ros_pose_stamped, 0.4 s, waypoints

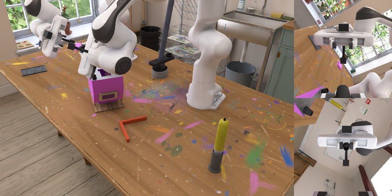R 544 -111 331, 0 100 -1, -51 1 86, 36. L 528 45 331, -2 -100 -6, -50 -5 87, 19. Camera 1031 974 735, -58 -61 -54, -73 69 0
right_pose: {position: {x: 0.5438, y: -0.1105, z: 0.3307}, orientation: {x: -0.187, y: 0.685, z: 0.679, w: 0.184}}
right_gripper: {position: 0.0357}
left_pose: {position: {x: 0.5278, y: 0.0454, z: 0.3311}, orientation: {x: 0.704, y: -0.192, z: 0.170, w: 0.663}}
left_gripper: {position: 0.0188}

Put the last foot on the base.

right_pose: {position: {x: 0.5439, y: -0.0646, z: 0.3293}, orientation: {x: -0.185, y: 0.683, z: 0.682, w: 0.185}}
left_pose: {position: {x: 0.5457, y: 0.0161, z: 0.3297}, orientation: {x: 0.683, y: -0.181, z: 0.182, w: 0.684}}
left_gripper: {position: 0.0000}
